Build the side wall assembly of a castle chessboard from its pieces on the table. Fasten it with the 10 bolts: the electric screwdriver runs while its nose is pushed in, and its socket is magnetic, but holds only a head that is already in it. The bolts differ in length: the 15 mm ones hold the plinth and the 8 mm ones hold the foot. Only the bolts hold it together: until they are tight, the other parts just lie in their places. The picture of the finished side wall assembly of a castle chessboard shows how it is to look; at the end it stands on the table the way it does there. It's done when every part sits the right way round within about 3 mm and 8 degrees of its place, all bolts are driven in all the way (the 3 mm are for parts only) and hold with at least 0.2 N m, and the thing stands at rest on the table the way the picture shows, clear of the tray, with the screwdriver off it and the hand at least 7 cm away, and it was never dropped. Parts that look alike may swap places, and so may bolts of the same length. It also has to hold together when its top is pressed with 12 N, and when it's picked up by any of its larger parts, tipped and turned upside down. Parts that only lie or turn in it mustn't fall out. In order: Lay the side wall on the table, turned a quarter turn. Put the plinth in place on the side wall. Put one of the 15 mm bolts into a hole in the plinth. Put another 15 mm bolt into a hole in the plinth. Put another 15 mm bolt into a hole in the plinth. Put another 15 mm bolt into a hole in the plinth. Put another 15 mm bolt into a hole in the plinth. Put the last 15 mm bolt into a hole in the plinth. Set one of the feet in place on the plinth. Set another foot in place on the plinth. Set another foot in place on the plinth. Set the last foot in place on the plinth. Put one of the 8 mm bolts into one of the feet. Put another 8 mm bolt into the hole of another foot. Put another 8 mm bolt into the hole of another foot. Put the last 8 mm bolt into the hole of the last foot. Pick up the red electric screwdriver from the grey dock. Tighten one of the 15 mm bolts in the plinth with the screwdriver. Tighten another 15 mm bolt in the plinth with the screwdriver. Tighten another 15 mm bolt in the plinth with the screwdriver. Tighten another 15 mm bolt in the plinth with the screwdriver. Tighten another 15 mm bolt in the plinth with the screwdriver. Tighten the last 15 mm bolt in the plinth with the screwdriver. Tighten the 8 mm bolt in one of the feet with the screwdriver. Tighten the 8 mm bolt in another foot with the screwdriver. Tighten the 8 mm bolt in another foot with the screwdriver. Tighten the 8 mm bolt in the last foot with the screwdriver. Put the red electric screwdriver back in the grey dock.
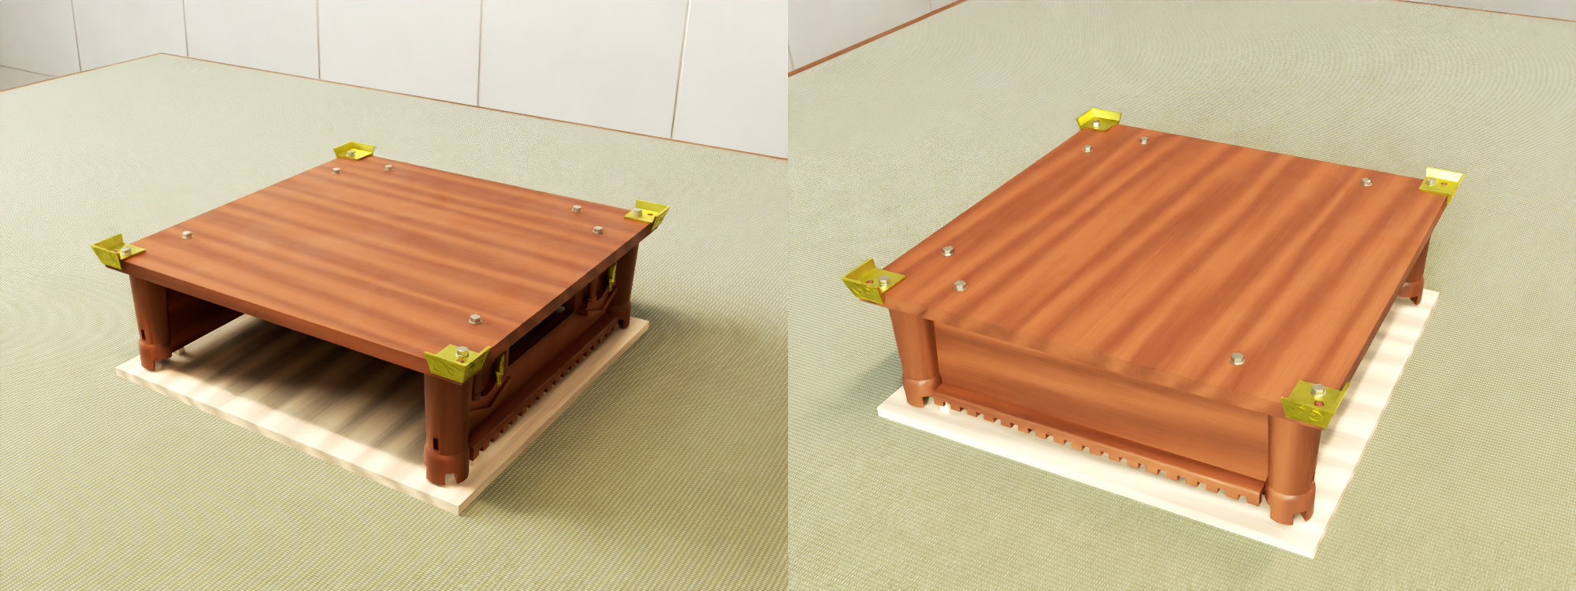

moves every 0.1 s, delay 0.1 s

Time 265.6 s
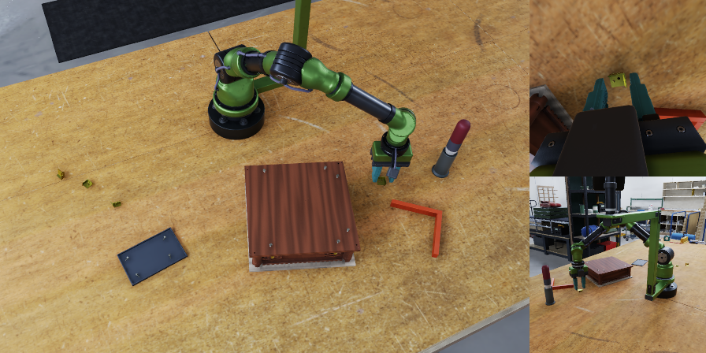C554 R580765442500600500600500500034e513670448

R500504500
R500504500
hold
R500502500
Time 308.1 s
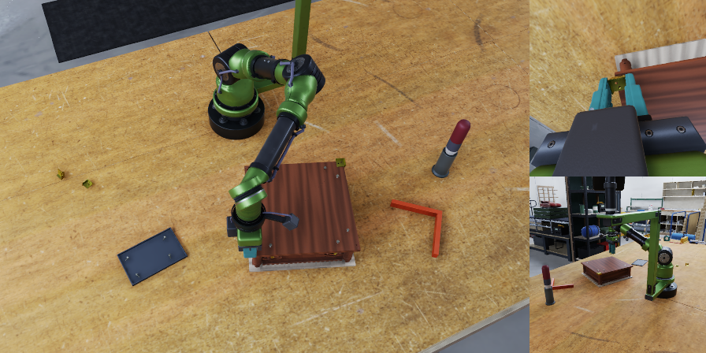C554 R492742376500600500493500600023e520677448

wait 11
R500501500
R500503500
R501504500
R501505500
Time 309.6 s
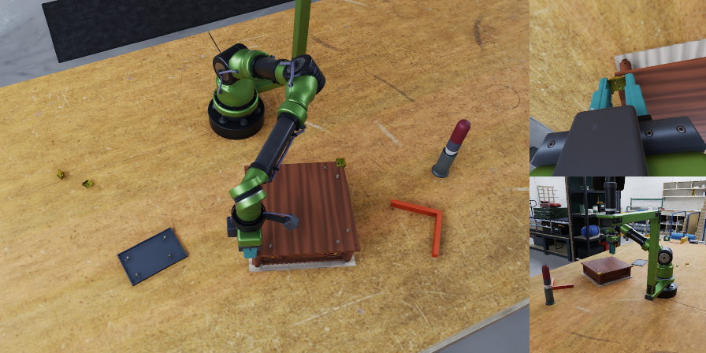C554 R492743376500600500493500600023e520678448

R501505500
R501504500
R501504500500500501500
R501504500
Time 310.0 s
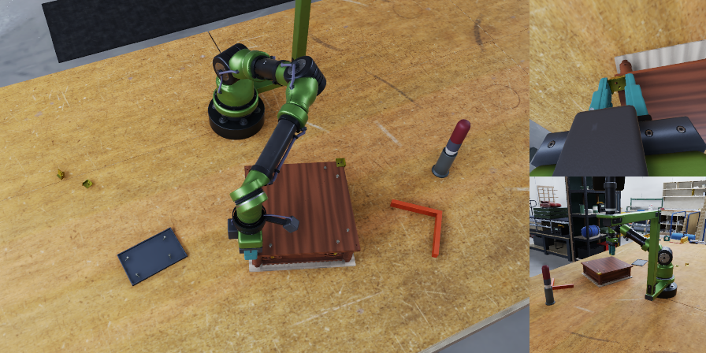C554 R492745376500600500493500600023e521678447

R501504499
R501503499
R500502500
R500502501
